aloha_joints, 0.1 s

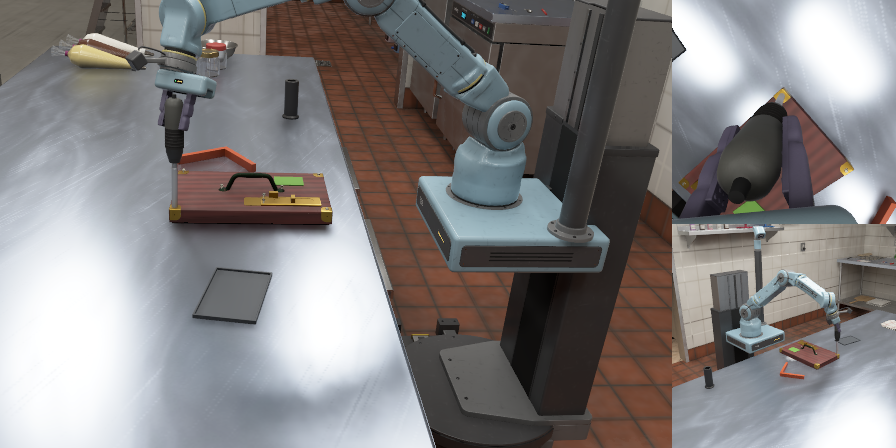R joints -13 45 -16 66 16 73 88, 723 124 195, 20 36 -91, 86 -51 -2, 34. Torso joints 430. Base. Camera 579 1364 586, -13 -89 -43, -99 11 7
[-0.224, 0.786, -0.273, 1.149, 0.281, 1.271, 1.536, 0.47, 0.430, 0.000, 0.000, 0.000]

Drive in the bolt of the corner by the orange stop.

[-0.171, 0.791, -0.238, 1.162, 0.327, 1.280, 1.490, 0.00, 0.430, 0.000, 0.000, 0.000]
